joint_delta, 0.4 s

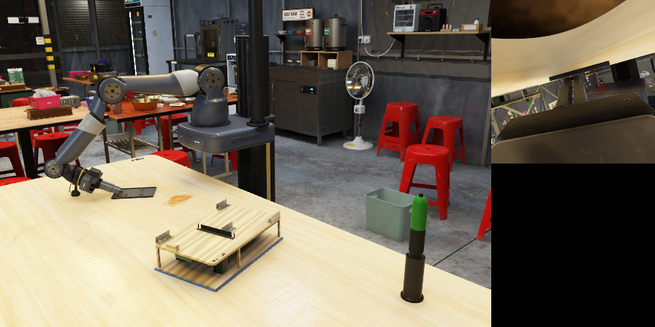R joints 14 96 39 20 108 15, 456 -25 782, -75 51 -42, -56 -83 0, 6. Torso joints 588. Base. Camera 1018 1475 1332, -58 -76 -29, -79 61 -3

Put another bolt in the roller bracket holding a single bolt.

R468416630508405529494 B500500500
